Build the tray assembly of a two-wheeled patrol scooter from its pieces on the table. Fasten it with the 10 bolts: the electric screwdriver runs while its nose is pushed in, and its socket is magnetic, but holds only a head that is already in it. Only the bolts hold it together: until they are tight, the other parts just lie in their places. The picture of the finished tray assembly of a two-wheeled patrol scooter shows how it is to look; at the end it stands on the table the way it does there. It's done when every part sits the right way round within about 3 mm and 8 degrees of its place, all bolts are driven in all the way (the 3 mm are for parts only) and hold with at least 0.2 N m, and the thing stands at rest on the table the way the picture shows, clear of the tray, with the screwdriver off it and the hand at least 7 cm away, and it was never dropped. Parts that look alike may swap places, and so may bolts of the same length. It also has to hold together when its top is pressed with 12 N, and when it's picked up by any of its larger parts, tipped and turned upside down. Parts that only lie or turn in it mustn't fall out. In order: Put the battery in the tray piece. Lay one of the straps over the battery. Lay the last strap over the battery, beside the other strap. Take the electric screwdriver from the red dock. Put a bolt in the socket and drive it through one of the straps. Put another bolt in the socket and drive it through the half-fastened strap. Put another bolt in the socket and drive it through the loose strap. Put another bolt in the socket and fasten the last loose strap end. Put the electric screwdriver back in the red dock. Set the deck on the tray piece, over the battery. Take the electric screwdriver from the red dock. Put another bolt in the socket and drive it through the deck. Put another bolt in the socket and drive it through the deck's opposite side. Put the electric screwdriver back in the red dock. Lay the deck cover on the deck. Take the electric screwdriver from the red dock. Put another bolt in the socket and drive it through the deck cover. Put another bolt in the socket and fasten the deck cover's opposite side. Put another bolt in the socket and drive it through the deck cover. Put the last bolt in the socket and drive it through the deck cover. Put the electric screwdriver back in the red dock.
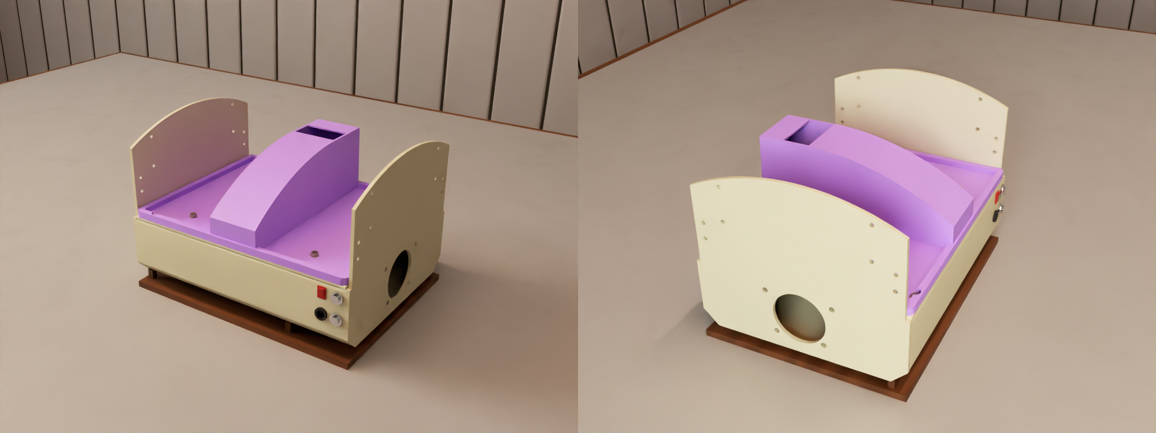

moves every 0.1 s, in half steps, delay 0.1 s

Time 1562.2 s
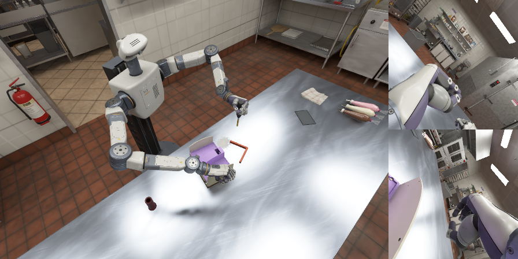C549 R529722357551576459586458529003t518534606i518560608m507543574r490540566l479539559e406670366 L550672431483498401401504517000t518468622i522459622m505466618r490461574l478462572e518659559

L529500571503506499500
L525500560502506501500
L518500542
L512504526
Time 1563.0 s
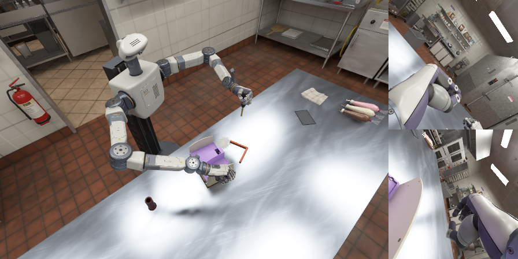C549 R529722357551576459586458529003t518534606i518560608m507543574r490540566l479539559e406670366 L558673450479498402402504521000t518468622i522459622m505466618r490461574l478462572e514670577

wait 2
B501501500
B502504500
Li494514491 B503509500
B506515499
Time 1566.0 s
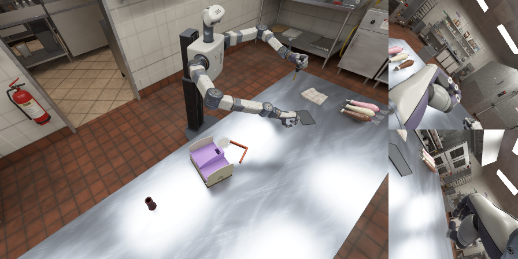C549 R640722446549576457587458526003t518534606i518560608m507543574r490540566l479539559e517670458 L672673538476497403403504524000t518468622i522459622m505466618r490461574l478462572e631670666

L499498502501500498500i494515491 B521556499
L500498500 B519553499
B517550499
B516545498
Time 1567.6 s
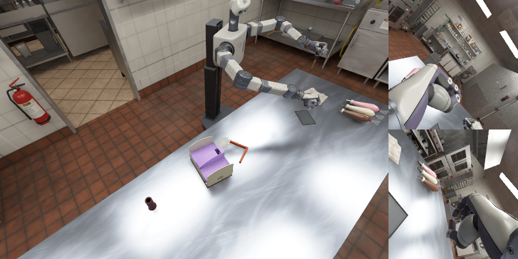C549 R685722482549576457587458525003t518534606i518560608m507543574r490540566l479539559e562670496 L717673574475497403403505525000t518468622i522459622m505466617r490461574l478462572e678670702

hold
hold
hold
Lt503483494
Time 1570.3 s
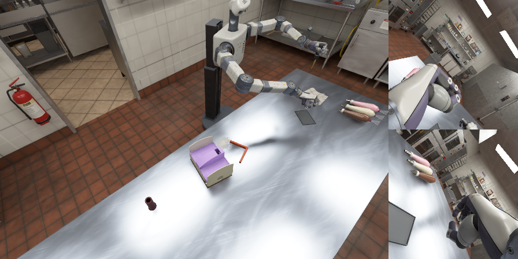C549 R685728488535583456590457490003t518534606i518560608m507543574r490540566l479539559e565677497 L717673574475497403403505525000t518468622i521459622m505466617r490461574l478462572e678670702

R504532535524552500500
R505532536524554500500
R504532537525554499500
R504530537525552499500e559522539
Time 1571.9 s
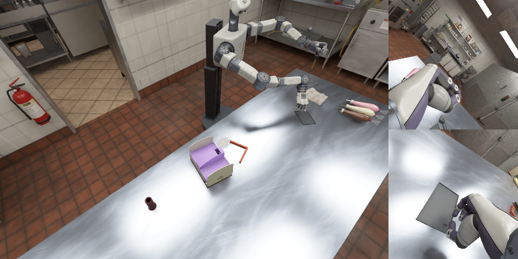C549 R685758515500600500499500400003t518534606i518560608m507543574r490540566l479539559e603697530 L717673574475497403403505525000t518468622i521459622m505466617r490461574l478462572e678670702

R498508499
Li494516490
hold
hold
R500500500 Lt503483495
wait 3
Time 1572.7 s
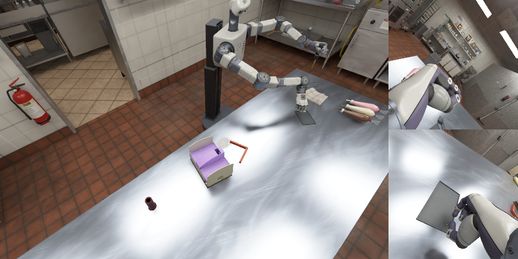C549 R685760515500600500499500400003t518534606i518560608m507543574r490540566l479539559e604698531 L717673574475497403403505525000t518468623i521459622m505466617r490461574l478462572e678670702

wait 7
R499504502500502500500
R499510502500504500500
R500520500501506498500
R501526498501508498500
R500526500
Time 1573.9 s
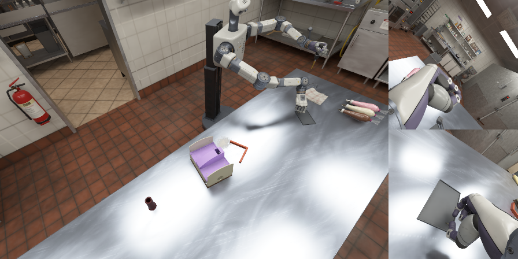C549 R685762515500600500496500400003t518534606i518560608m507543574r490540566l479539559e604699532 L717673574475497403403505525000t518469623i521460622m505466617r490461574l478462572e678670702

R501524503500502500500
R499518502
R500512500
R498508499
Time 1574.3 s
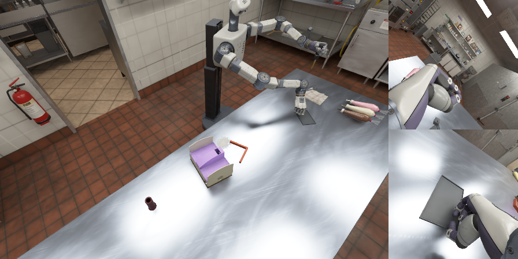C549 R685768516500600501493501400003t518534606i518560608m507543574r490540566l479539559e605702536 L717673574475497403403505525000t518469623i521460622m505466617r490461574l478462572e678670702

hold
R498506499
Rt500499501
hold
Rt500498501
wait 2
Rt500498502
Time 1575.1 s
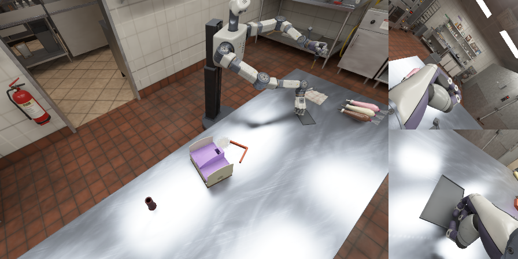C549 R686768515501600501493501400003t518534606i518560608m507543574r490540566l479539559e605702535 L717673574475497403403505525000t518469623i521460622m505466617r490461574l478462572e678670702

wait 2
Rt499503502i500495500
Rt499504501 Lt504482494
Rt500504501i501495500
Rt500502500i501495499
Ri500495500
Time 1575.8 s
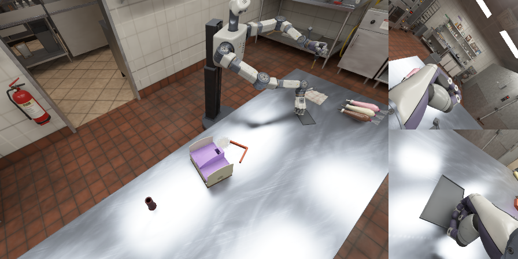C549 R686768515501600501493501400000t517538606i519555608m507543574r490540566l479539559e605702535 L717673574475497403403505525000t518469623i521460622m505466617r490461574l478462572e678670702

Rt500501500
Rt500498500i500501500 Lt503482494
Rt500500499i500500499m500500499r500500499l500500499
Rm500500498r500500498l500500498
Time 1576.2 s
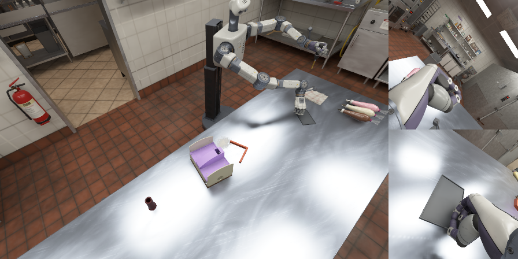C549 R685768515500600500493500400000t517538606i519552607m507543574r490540566l479539559e605702536 L717673574475497403403505525000t518469623i521460622m505466617r490461574l478462572e678670702

Rt500501500i500499500m500500497
Rr500501498l500501498
hold
hold
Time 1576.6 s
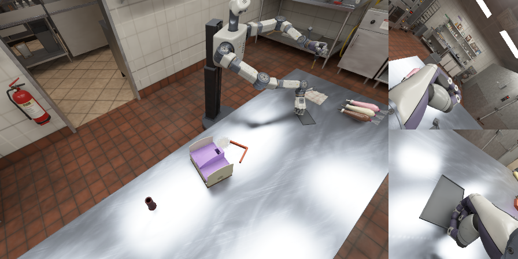C549 R685768515500600500493500400000t517538606i519552607m507544571r490541563l478540557e605702536 L717673574475497403403505525000t518469623i521460622m505466617r490461574l478462572e678670702

hold
Rm500500499
R500500500
R500494500r500500499
R500486500
R498478499498502499500
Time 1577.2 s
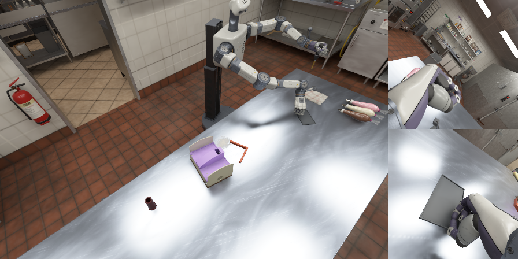C549 R686768515500600501493501400000t517538606i519552607m507544570r490541563l478540557e605701535 L717673574475497403403505525000t518469623i521460622m505466617r490461574l478462572e678670702

R498476499
R500478500500500500500
R500484500
R500490500 Lt504482494
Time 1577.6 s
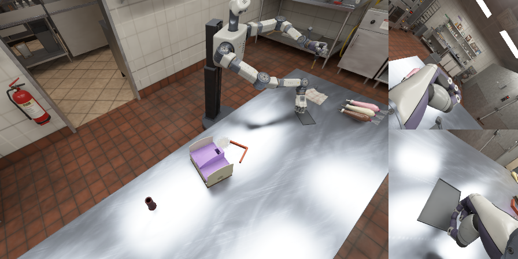C549 R685763515501600500493500400000t517538606i519552607m507544570r490541562l478540557e605700534 L717673574475497403403505525000t518469623i521460622m505466617r490461574l478462572e678670702

R500494500
hold
hold
hold
hold
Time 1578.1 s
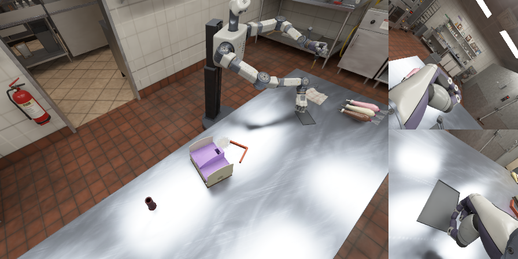C549 R686762515500600500493500400000t517538606i519552607m507544570r490541562l478540557e605700533 L717673574475497403403505525000t518469623i521460622m505466617r490461574l478462572e678670702

Ri500499499
hold
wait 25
Ri500498499
hold
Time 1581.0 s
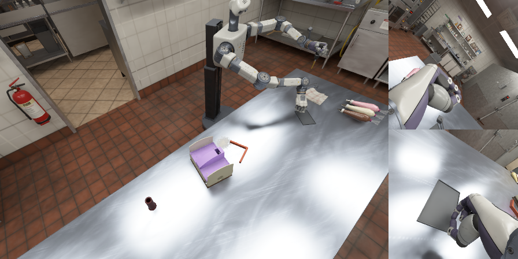C549 R686762515500600500493500400000t517538606i519552607m507544570r490541562l478540557e605700533 L717673574475497403403505525000t518469623i521460622m505466617r490461574l478462572e678670702

hold
hold
hold
hold
hold
hold
hold
Lt503482494
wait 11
Lt504482494
R497498501499496502500e500492496 L495500496
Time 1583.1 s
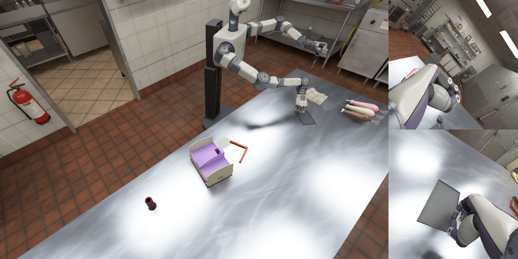C549 R686762515500600500493500400000t517538606i519552607m507543570r490541562l478540557e605700533 L717673574475497403403505525000t518469623i521460622m505466617r490461574l478462572e678670702

R496496500496492505500 L492502489504502502500
R494490499492484507500 L484504477505504503500
R492484498490476511500 L478508467507504503500
R490480498486466516500 L467510453511506505500
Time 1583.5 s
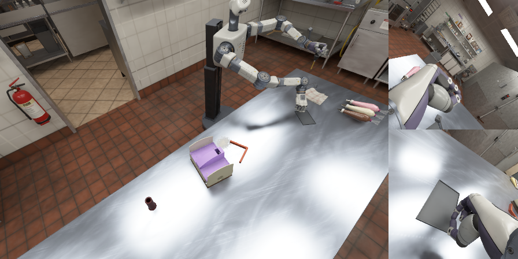C549 R685761515497600497500497400000t517538606i519552607m507543570r490541562l478540557e604698532 L715673571474498404404503526000t518469623i521460622m505466617r490461574l478462572e679668700

R485478499482458520500 L458514443514508507500
R481476502481452522500 L452516433514510507500
R479478501478450523500 L449520430516510508500
R479480503476450524500e480474466 L447520429516510508500
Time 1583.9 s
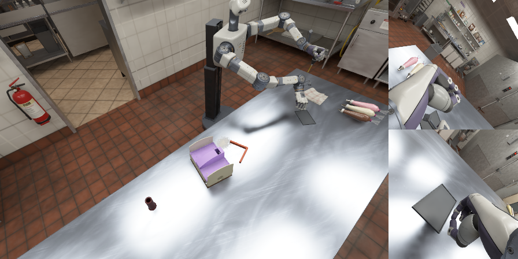C549 R681756515487597482530487406000t517538606i519552607m507543570r490541562l478540557e601696526 L707677559468505405405496532000t518469623i521460622m505466617r490461574l478462572e681660690

R478484505473450525500 L447518433516510508500
R477484507473452525500 L449518434516510508500
R478486509472454527500 L449518434516510508500
R477486511470454526500 L450522432516510508500
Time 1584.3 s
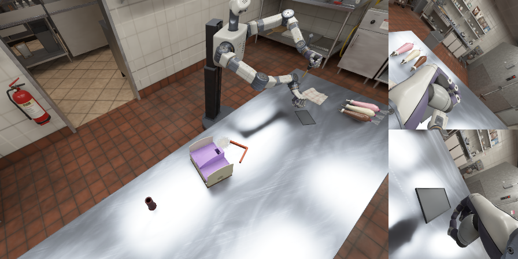C549 R676752515481588457566479428000t517538606i519552607m507543570r490541562l478540557e596691519 L695682544460512409409486538000t518469623i521460622m505466617r490461574l478462572e681650675

R475488515467456524500e491472482 L451526431516508508500
R474486519465456523500 L455534435515508509500
R473484520465458523500 L464540445515510509500
R469486523463460522500 L471554458516510508500
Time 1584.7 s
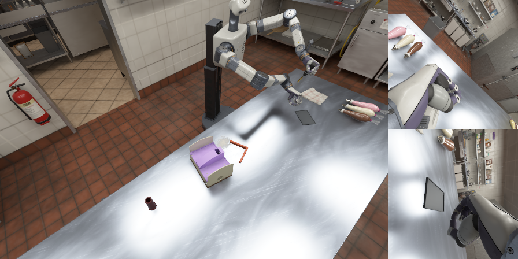C549 R671748517485570430589479460000t517538606i519552607m507543570r490541562l478540557e594685515 L684688530453519414413476543000t518469623i521460622m505466617r490461574l478462572e678646658

R467488529461460522500e502472496 L476564467516510508500
R466490530459462521500 L481574475516510508500
R466492530458464520500 L486576478514508507500
R469494528461470517500 L491570482513508506500
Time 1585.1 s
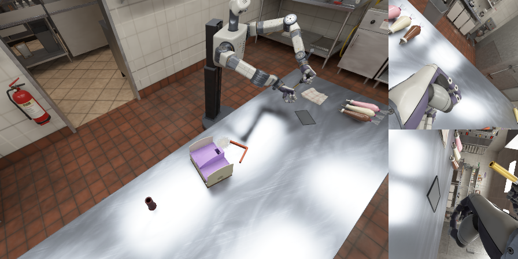C549 R665745522500546411599488494000t517538606i519552607m507543570r490541562l478540557e594680514 L678702522444524420418466546000t518469623i521460622m505466617r490461574l478462572e677652647

R475496521467476513500e500504500 L493558488511506505500
R480500515476482509500e492516494 L495544491509504504500
R484502510484488506500 L496528494508504502500
R491500505489494504500e496510498 L497512496
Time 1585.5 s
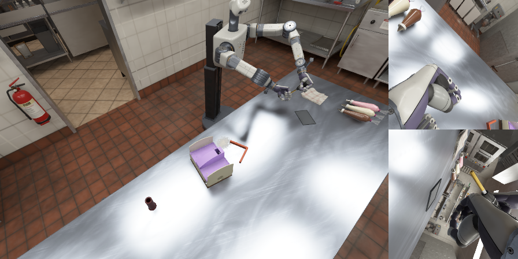C549 R660743526515523404599499515000t517538606i519552607m507543570r490541562l478540557e594680514 L676716519440527425422458548000t518469623i521460622m505466617r490461574l478462572e677662642

hold
R499500502 L499500502
hold
hold
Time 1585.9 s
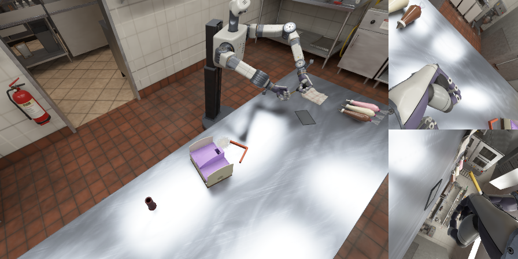C549 R659743527517519403598502518000t517538606i519552607m507543570r490541562l478540557e593681513 L676717519439528426423458548000t518469623i521460622m505466617r490461574l478462572e677663641

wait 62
Lt503482494
L500496500
L498490495500500500500
L494478489496502498500
L492466479493502497500
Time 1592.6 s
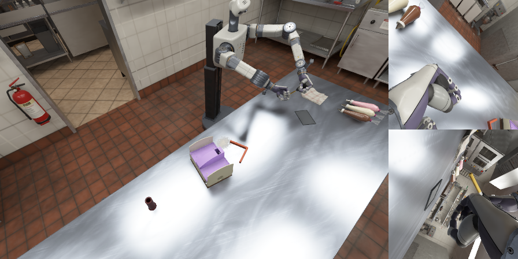C549 R659743527517519403598502518000t517538606i519552607m507543570r490541562l478540557e593681513 L676716518439527426423458548000t517469623i521460622m505466617r490461574l478462572e677663641

L489452471490502498500
L482436463485504495500
L475426459481504493500
L466422464477506493500t504482494
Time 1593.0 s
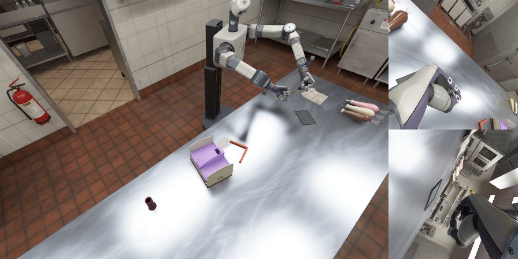C549 R659743527517519403598502518000t517538606i519552607m507543570r490541562l478540557e593681513 L673704511437521425423466554000t517469623i521460622m505466617r490461574l478462572e676663639

L455428474472508494500
L446442492468508492500
L444456511467506491500
L443476528468506492500
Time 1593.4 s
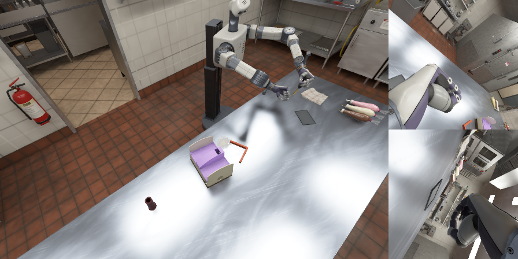C549 R659743527517519403598502518000t517538606i519552607m507543570r490541562l478540557e593681513 L662690506434509425425483564000t518469623i521460622m505466617r490461574l478462572e676669639

L445492538470508493500
L453510540476506495500
L466522535482504496500
L477526525488504497500
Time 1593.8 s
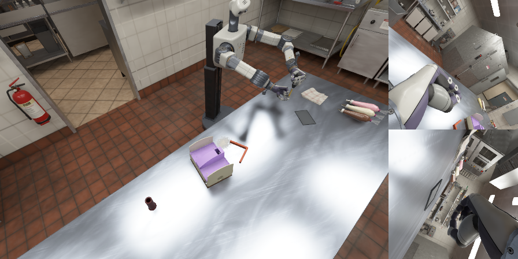C549 R659743527517519403598502518000t517538606i519552607m507543570r490541562l478540557e593681513 L651689514431497427427500569000t518469623i521460622m505466617r490461574l478462572e677688646

L486526516
L492520507
L496514503
L500510500500500500500
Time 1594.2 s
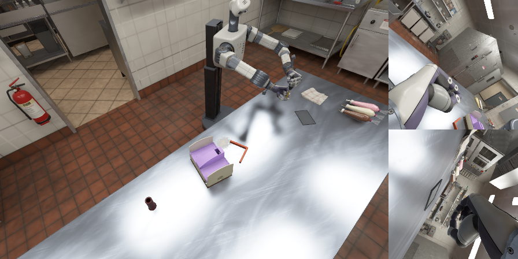C549 R659743527517519403598502518000t517538606i519552607m507543570r490541562l478540557e593681513 L649694517430495428428503570000t518469623i521460622m505466617r490461574l478462572e674701650

hold
hold
hold
hold
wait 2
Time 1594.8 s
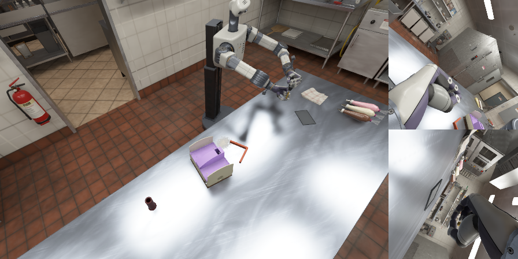C549 R659743527517519403598502518000t517538606i519552607m507543570r490541562l478540557e593681513 L649695517430494428428503570000t518469623i521460622m505466617r490461574l478462572e673703650

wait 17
L500500500
L502502501
L502504501
L502504501
L500502500
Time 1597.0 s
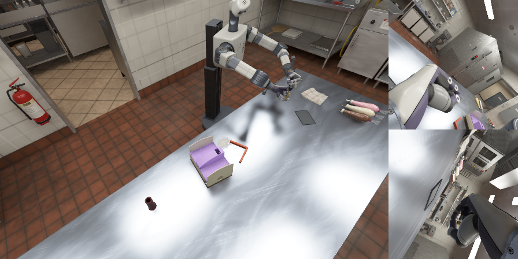C549 R659743527517519403598502518000t517538606i519552607m507543570r490541562l478540557e593681513 L649696517430494428428503570000t518469623i521460622m505466617r490461574l478462572e673704650

L500502500
L499502502
L499502502
hold
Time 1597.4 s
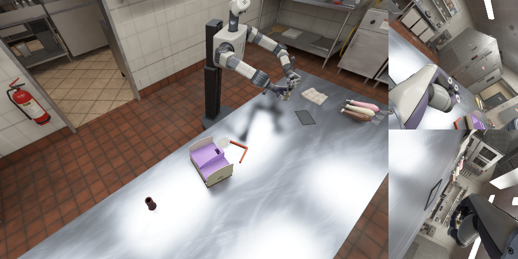C549 R659743527517519403598502518000t517538606i519552607m507543570r490541562l478540557e593681513 L649696517430494428428503570000t518469623i521460622m505466617r490461574l478462572e672705650

Ri500499500
hold
L500500500
L500502500
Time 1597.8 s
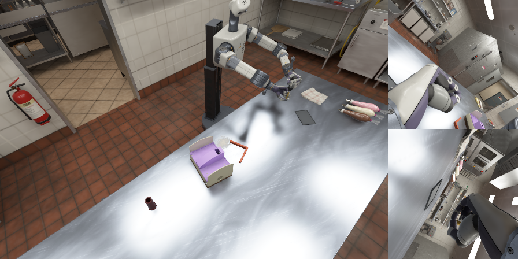C549 R659743527517519403598502518000t517538606i519551608m507543570r490541562l478540557e593681513 L649697517430494428428503570000t518469623i521460622m505466617r490461574l478462572e672706650

Rt500501500
L500502500
hold
hold
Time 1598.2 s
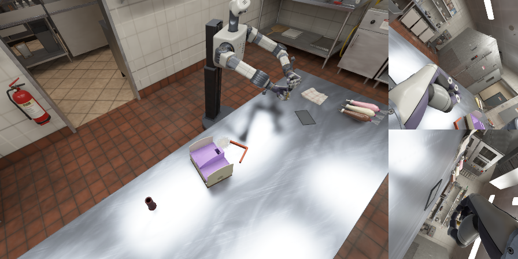C549 R659743527517519403598502518000t517538606i519552608m507543570r490541562l478540557e593681513 L649697517430494428428503570000t518469623i521460622m505466617r490461574l478462572e672707650

L500502500
hold
L500502500
L500502500
hold
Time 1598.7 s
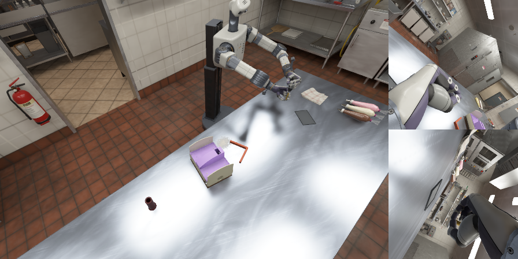C549 R659743527517519403598502518000t518539606i519552608m507543570r490541562l478540557e593681513 L649697517430494428428503570000t518469623i521460622m505466617r490461574l478462572e671707650

L500498500
hold
hold
hold
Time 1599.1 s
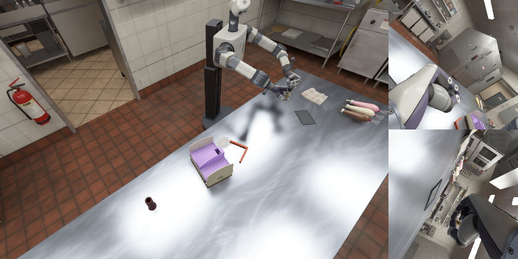C549 R659743527517519403598502518000t518538606i519552608m507543570r490541562l478540557e593681513 L649697517430494428428503570000t518469623i521460622m505466617r490461574l478462572e672707650

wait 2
L500498500
L500496500
L499494502
Ri500498499 L499494502
L500494500
L501492498
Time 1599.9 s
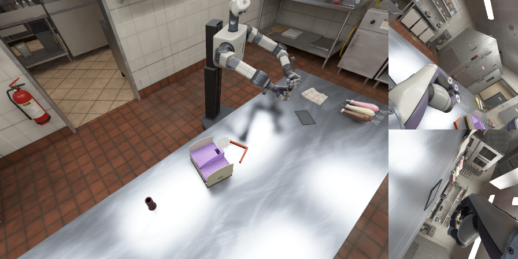C549 R659743527517519403598502518000t517539606i519552608m507543570r490541562l478540557e593681513 L649697517430494428428503570000t518469623i521460622m505466617r490461574l478462572e672706650

L500488500
L500488500
Rt500501499 L502490501
L502492501
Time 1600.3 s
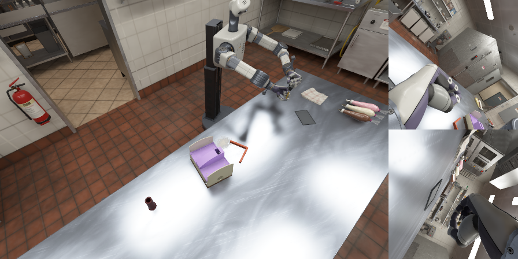C549 R659743527517519403598502518000t517539606i519551608m507543570r490541562l478540557e593681513 L649695517430494428428503570000t518469623i521460622m505466617r490461574l478462572e673704650

Rt500501500 L500494500
hold
hold
hold
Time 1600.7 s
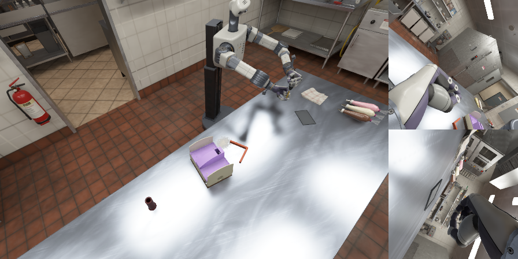C549 R659743527517519403598502518000t517539606i519551608m507543570r490541562l478540557e593681513 L649694517430494428428503570000t518469623i521460622m505466617r490461574l478462572e674702650

hold
hold
hold
hold
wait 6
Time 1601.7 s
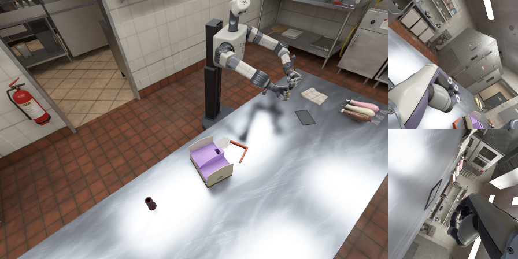C549 R659743527517519403598502518000t517539606i519551608m507543570r490541562l478540557e593681513 L649694517430494428428503570000t518469623i521460622m505466617r490461574l478462572e674702650

hold
hold
hold
hold
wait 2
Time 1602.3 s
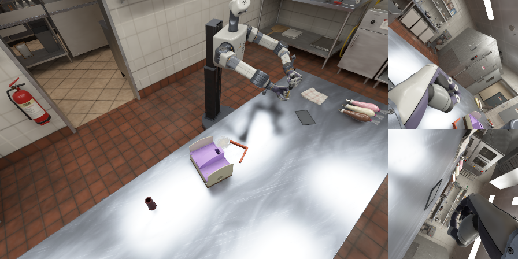C549 R659743527517519403598502518000t517539606i519551608m507543570r490541562l478540557e593681513 L649694517430494428428503570000t518469623i521460622m505466617r490461574l478462572e674702650

hold
hold
hold
hold
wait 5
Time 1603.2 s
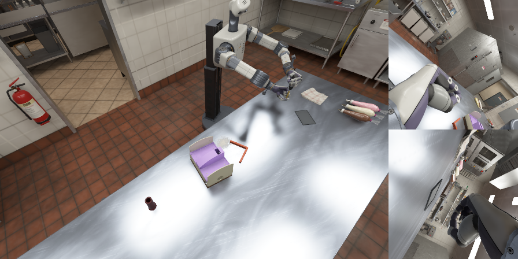C549 R659743527517519403598502518000t517539606i519551608m507543570r490541562l478540557e593681513 L649694517430494428428503570000t518469623i521460622m505466617r490461574l478462572e674702650

hold
hold
hold
hold
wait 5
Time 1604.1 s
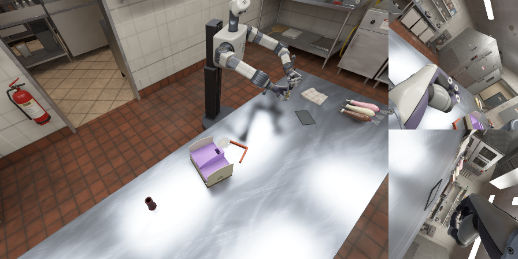C549 R659743527517519403598502518000t517539606i519551608m507543570r490541562l478540557e593681513 L649694517430494428428503570000t518469623i521460622m505466617r490461574l478462572e674702650

hold
hold
hold
hold
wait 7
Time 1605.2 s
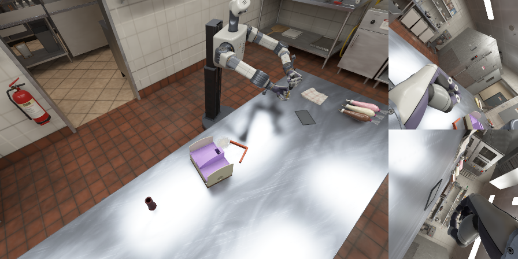C549 R659743527517519403598502518000t517539606i519551608m507543570r490541562l478540557e593681513 L649694517430494428428503570000t518469623i521460622m505466617r490461574l478462572e674702650

hold
R499500502t501504498i501497498l501500499 L499494502t504487496i495513492m500498501
R498500504t501506497i501495497m500500498r500500498l501500498e495512497 L499488502t503491498i496510494m500496503
R498502510t501505498i501496498 L504482502500500504500t502493498i497508495m500496503
